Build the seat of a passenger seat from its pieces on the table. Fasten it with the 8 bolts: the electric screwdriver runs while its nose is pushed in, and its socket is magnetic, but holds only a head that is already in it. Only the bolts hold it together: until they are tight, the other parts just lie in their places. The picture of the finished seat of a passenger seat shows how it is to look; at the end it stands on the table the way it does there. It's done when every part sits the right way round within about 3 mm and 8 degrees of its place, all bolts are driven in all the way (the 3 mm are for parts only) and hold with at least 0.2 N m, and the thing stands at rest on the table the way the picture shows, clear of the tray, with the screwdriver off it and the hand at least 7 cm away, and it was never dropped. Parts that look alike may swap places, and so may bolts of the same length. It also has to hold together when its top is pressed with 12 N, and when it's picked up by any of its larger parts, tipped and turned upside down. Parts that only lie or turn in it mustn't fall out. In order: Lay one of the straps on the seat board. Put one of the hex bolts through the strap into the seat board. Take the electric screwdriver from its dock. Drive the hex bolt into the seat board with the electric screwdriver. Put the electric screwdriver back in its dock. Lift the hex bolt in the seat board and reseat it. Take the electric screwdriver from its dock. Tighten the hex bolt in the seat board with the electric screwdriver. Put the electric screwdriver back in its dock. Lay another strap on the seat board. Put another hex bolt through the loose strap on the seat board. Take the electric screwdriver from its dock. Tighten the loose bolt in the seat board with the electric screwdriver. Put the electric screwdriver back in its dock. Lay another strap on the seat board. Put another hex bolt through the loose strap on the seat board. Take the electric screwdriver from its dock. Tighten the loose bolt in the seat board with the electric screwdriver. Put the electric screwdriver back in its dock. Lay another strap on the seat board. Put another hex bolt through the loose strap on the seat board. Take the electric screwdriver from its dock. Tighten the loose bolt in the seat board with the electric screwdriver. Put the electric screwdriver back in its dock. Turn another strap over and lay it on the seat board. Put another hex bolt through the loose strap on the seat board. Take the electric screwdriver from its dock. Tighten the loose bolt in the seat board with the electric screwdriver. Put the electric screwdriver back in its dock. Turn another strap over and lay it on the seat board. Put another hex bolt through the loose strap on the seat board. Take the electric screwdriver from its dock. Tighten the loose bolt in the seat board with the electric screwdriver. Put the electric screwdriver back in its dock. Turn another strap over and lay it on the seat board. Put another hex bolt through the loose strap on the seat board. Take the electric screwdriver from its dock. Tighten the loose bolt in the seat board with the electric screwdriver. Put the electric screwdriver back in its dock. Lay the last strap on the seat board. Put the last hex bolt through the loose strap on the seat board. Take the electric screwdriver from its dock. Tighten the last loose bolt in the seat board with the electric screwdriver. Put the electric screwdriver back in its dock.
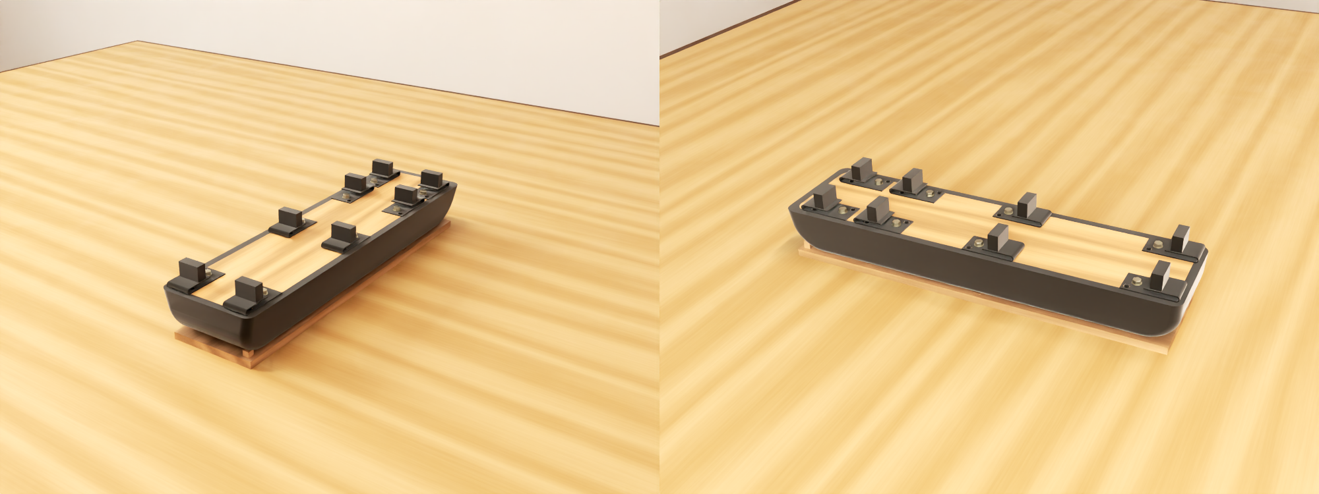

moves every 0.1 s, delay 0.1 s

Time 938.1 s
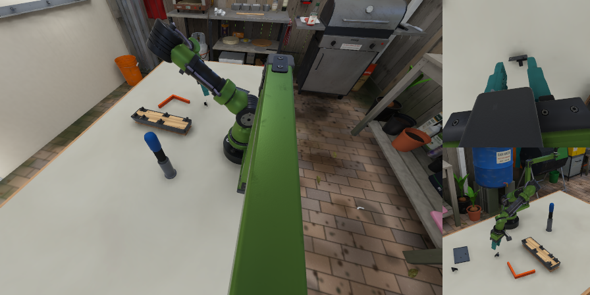C551 R481614441521598503512500401034e464531366

R500502500
hold
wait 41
R500500500500500499481
R498501500500500496500
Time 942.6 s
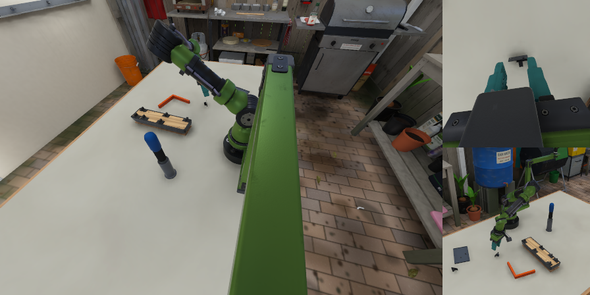C551 R481615441521598503512500401034e463532367

R496503499501500493500
R494506498502500487500
R492509498503500481500
R488513497503499475500
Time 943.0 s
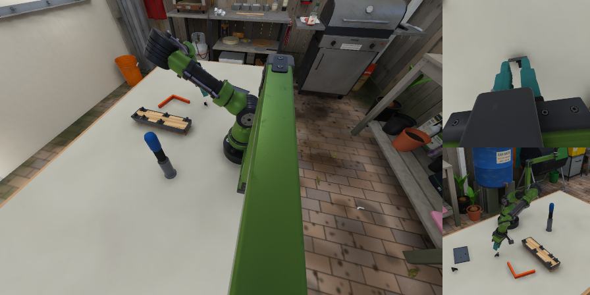C551 R479616440532595504512500401015e459537365

R487515496504500472500
R489516497504500473500
R494516498503500478500
R500515499502500485500
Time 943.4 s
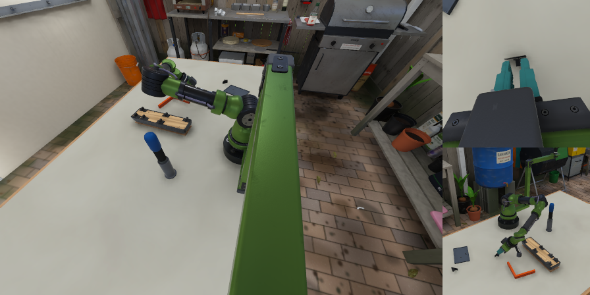C551 R474622439566575508512501401015e449558361

R505513500501499492500
R507511501500499497500
R507509501500500499500
hold
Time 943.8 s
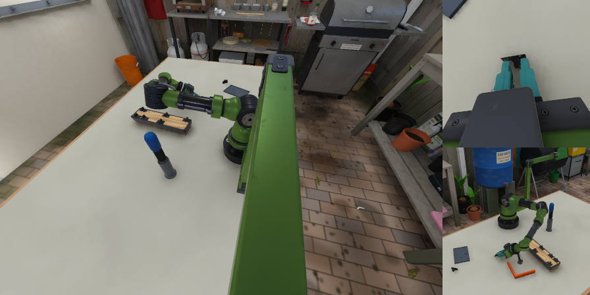C551 R475629439576564510513500401015e447568361

hold
R500500500
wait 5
R500500500500500500485
hold
hold
hold
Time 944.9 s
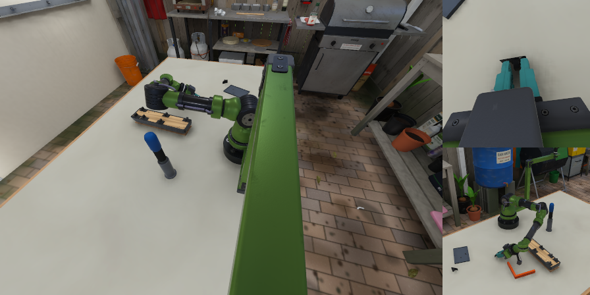C551 R476629439576564510513501401015e447569361

hold
hold
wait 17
R500498500
R500493500
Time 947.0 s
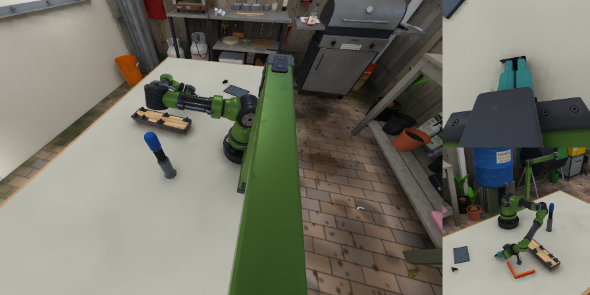C551 R476629439576564510513501401007e447568361

R499488498499500501500
R498485494495499503500
R496484489490497506500
R494485483486495510500
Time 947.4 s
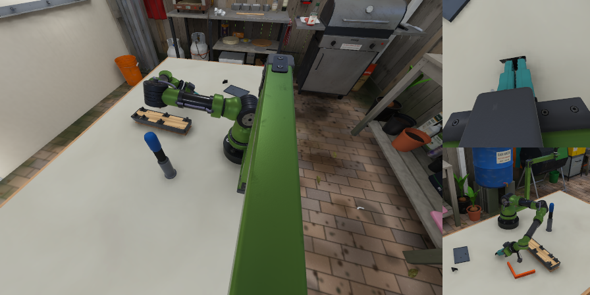C551 R476625438575566509513498401007e448564361

R491486477481494514500
R489486472477492517500
R489486469475490520500
R487488466475488522500
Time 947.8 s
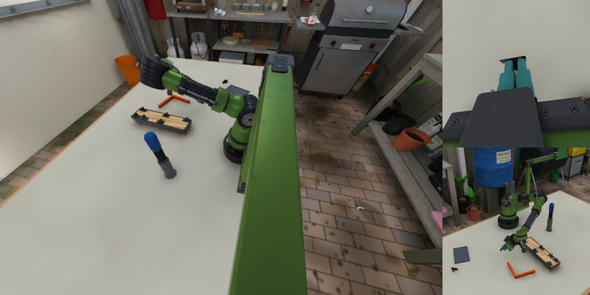C551 R472619429560580496526475407007e454546360

R486490465475487523500e529459506
R486491466476487525500
R488492467478487526500
R488493467479487527500
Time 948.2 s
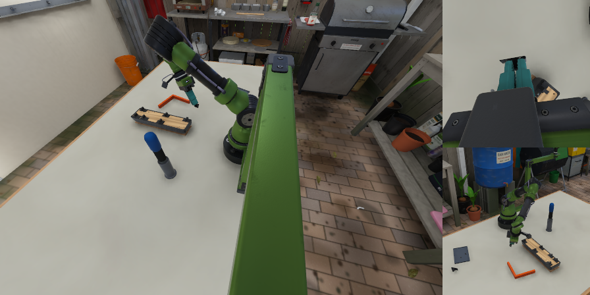C551 R466613412528591470559459430007e470524364

R488493468480487528500
R488493469482488529500
R488494470485489529500
R490496472487490527500
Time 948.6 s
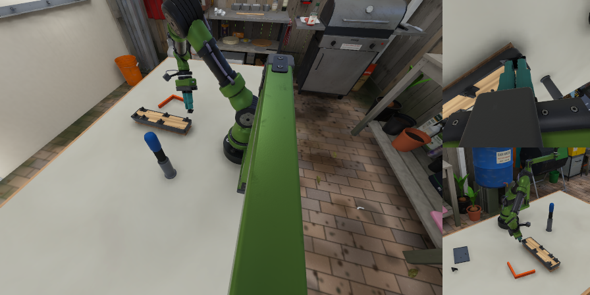C551 R461611400501586450582471452007e480517368

R492498476490491523500
R494500482493494518500
R496502488495496512500
R499505494
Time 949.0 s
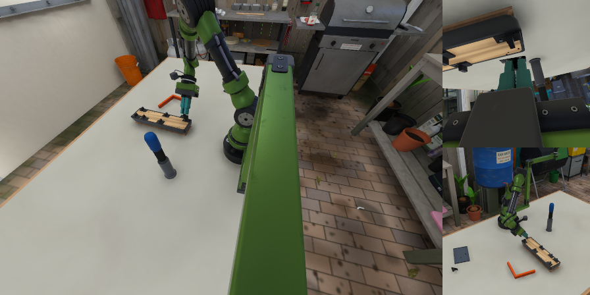C551 R457610389480574436594496466007e486514372

R500505497499500502500
R500503499
R500501500500500500500
hold
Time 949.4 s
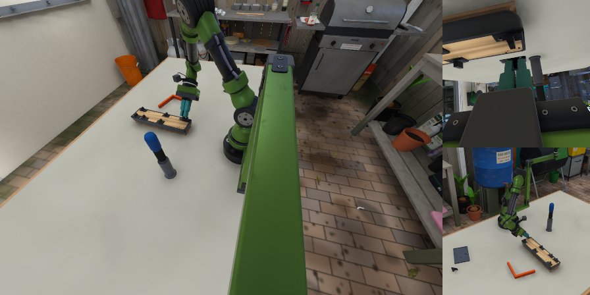C551 R457612387477571434594501467007e485514374

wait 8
R500500499
R498501495
R496503490
R494505485
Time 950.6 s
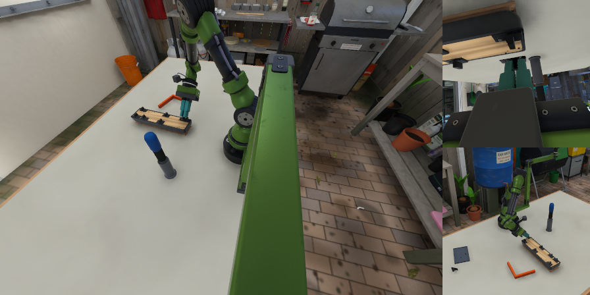C551 R457612387477572434594500467007e485514373

R494508484e494502491
R496511490
R499512496
R500509499
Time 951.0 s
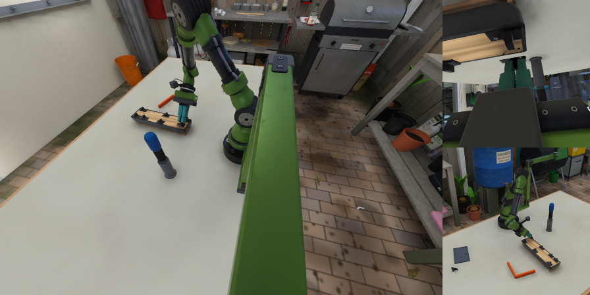C551 R454615381477572434595500467007e482515370

R501506500
R501504501
R500503501
R500502500
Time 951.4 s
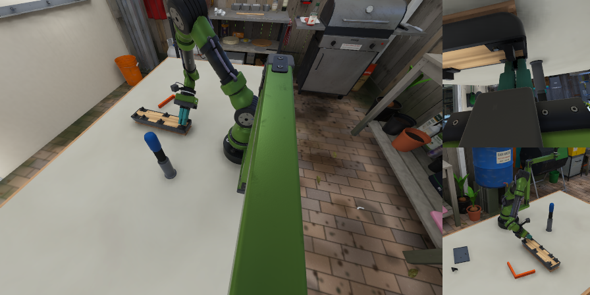C551 R455618381477571434594500467007e481517372

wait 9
R500501500501500500504
hold
R500500499500500500514
R500500499500500500509
hold
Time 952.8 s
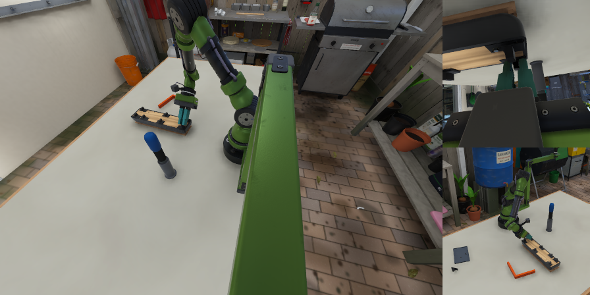C551 R455618381477571434594500467018e480517372

hold
hold
hold
hold
R501497502
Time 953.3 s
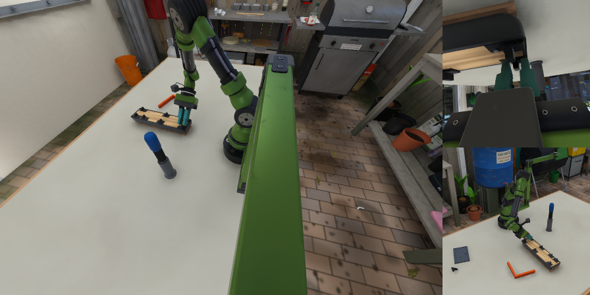C551 R455618381477571434594500467016e480517371

R502493505
R505489510501501498500
R508486513501502496500
R510486516502503496500
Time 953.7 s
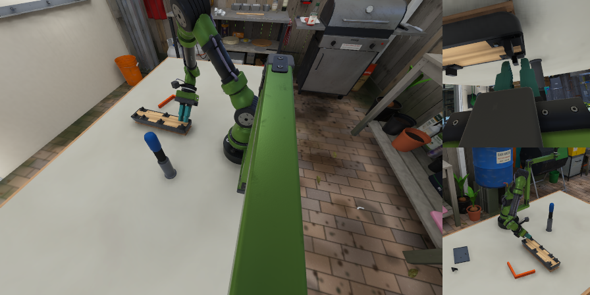C551 R456615384478573435594499466016e482515371

R511487518502505496505
R513486519502506494500
R516483521502506493500
R520478526503507492500
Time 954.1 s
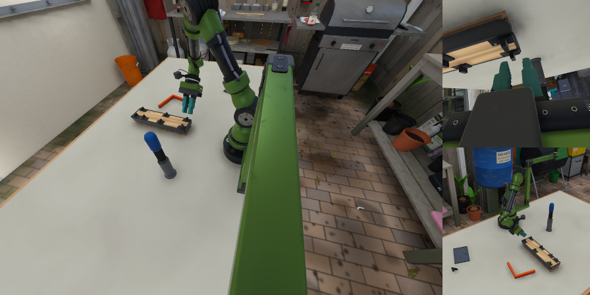C551 R462609392479576439591493459021e487513371

R523474532504509491500
R524472536505511490500
R524472538506512489500
R526474538506513489503
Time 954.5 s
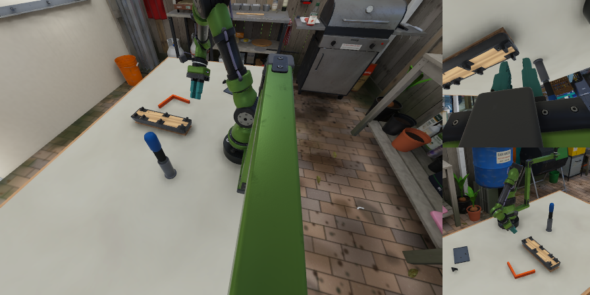C551 R472597406481583447582484445021e494509371

R528477538505513489500
R528482539506514489500e496504508
R528487540507515490500
R529495541507515490494
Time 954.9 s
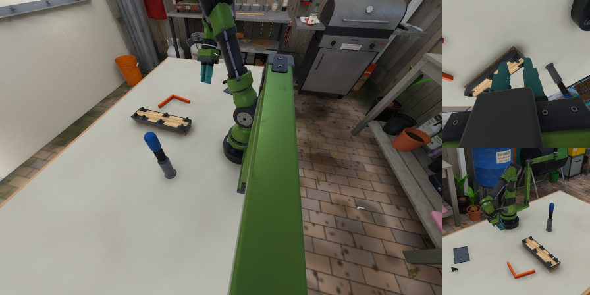C551 R484588423486590458565477428024e496509373

R530503543507515491500
R530510543507516491500
R530514542508516492504
R530520541508515493500
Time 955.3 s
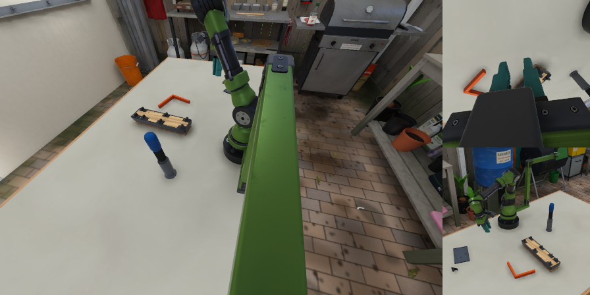C551 R497589441490595470543477413021e492514382

R529524539508515493500
R527528538508515494500
R525530538508514495500
R525531536508514495500
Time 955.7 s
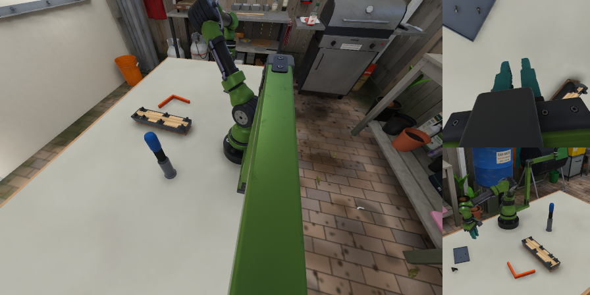C551 R510600458494598483520484403018e488523395

R525530534508514495500e495529527
R525530533508513496500
R523530531507512497500
R519527525506510498500
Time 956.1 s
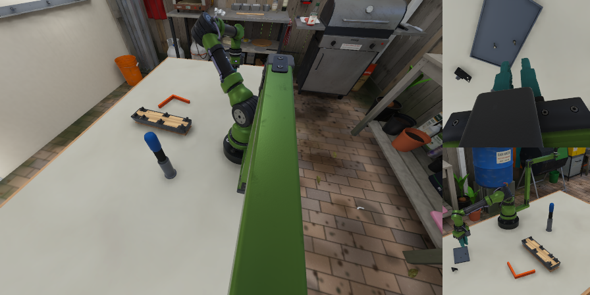C551 R521612472499600493499493400018e487535407

R513522519505507499500
R507516511504504499500
R502512505
R500507501501501500500
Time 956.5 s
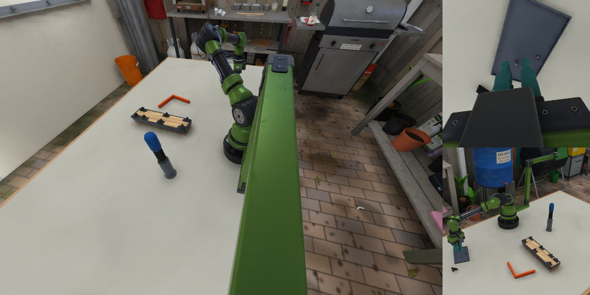C551 R526621479500600499490499401018e489543414

hold
R500500500
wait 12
R500501500500500499495
R499504501500500497500
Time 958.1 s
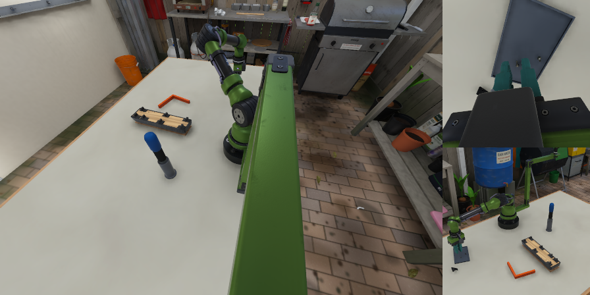C551 R526622479500600500489500401018e489544415

R497510501499501496500
R496515501499502494500
R496517501500502493500
R497514501500501495500
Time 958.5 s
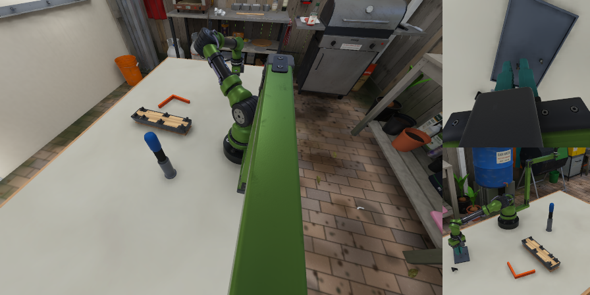C551 R525626480506600499488499401013e486548415

R499510500
R500508500
R500506500
R500503500
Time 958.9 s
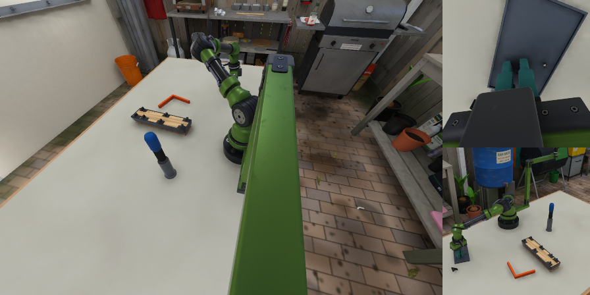C551 R525631480511599498487500401013e483552415

hold
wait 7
R500501500500501500496
hold
R500501500500500500500
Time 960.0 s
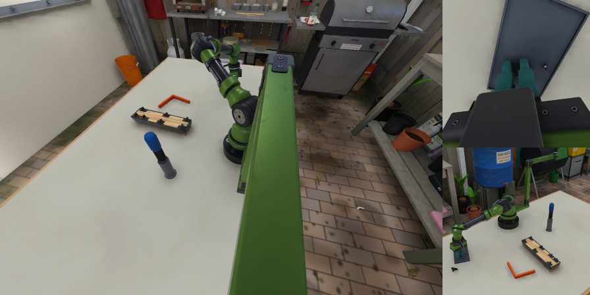C551 R525632480510599499486500401013e483552415

R500501500500500500497
hold
hold
hold
hold
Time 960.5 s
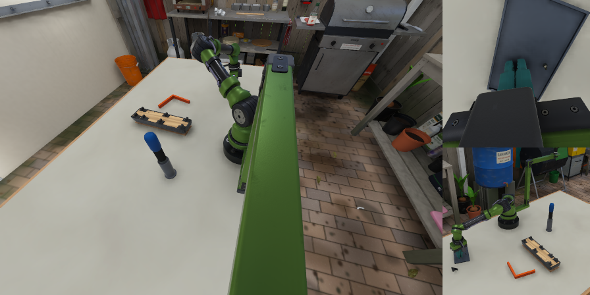C551 R525632480510599498486500401006e484552415

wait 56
R500498500
R500494500
R497490499500497500500
R492490495499492500500
R488491492498488501500
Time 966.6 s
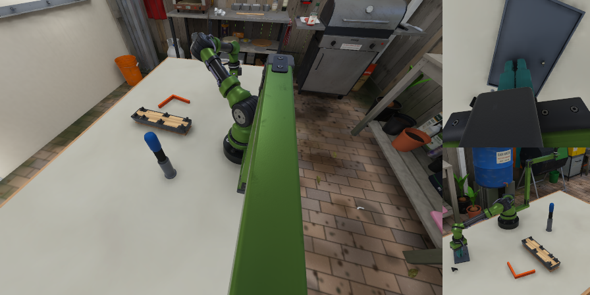C551 R523628479510599498491499400006e483549414

R485492489498484501500
R481493486498480501500
R478493483497476501500e491484482
R475493481497473502500
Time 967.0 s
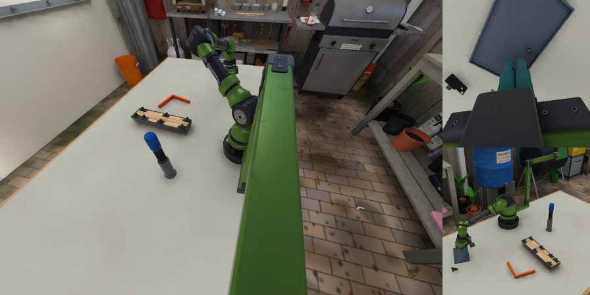C551 R515625473509600498521496402006e480542407

R472492480497469502500
R470491479497467502500
R469492478497467502500
R469493478497467502500
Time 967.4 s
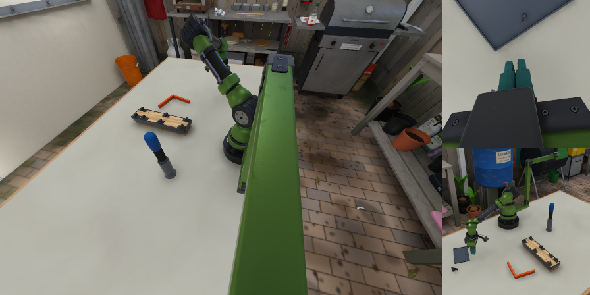C551 R504622465507600498559494420006e479535400

R468494478497467503500
R468496478497467503500
R467497478497467502500e501487482
R467496478497466502500
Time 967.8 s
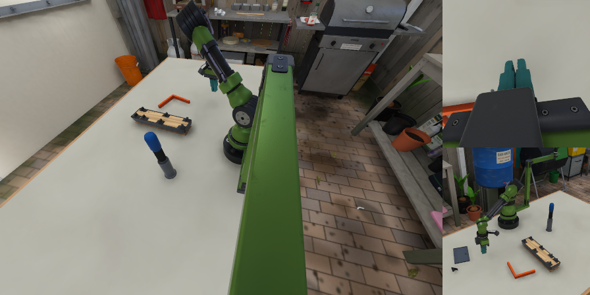C551 R490620456505600497591494459006e480526390

R467495479498466503500
R468495478498467503500
R468496478498467503500
R468496478499467503500
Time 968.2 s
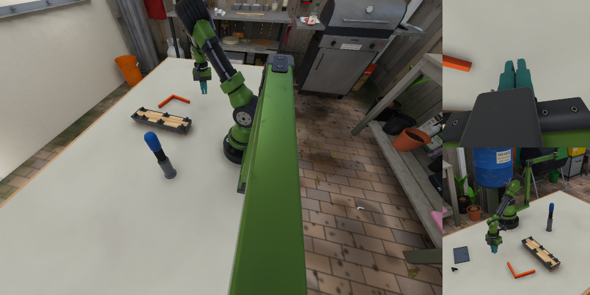C551 R475618446503600496600497509006e481521383

R469496478499467503500
R470496478499467503500
R471496478499467504500
R470497477499466504500e501496490
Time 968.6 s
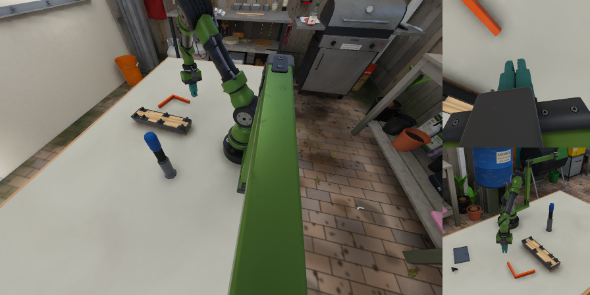C551 R460616436500600496579503562006e484516378

R469498476500466503500
R468499476500467503500
R468499477500467503500
R469500478500467504500
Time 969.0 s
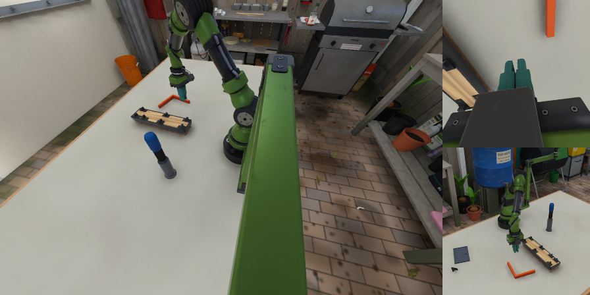C551 R448615427498600495544505590006e484516375

R470502477501467504500
R471503477501467504500
R471502478501467504500
R474502480501470503500
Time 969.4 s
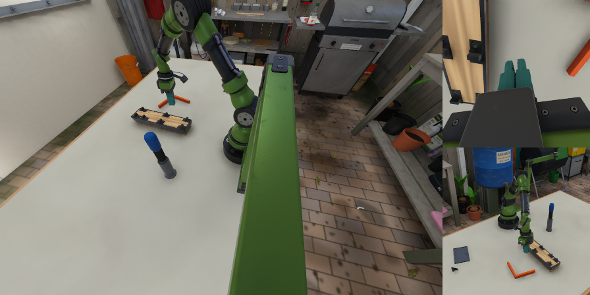C551 R435616417495600494494505600006e483516373

R477502483501474503500
R481502486501479503500
R485501489501483502500
R487501491501487502500
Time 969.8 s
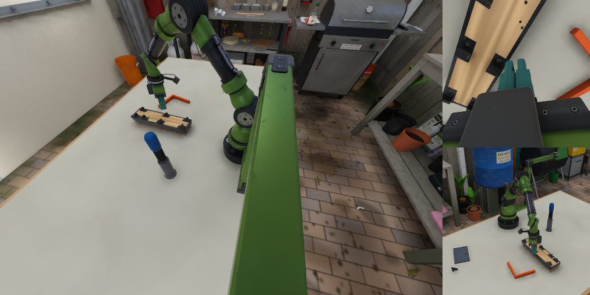C551 R425617409493600494456502590006e480517373

R489501491500489502500
R490502492500489501500
R491502493501490501500
R492503494501491501500
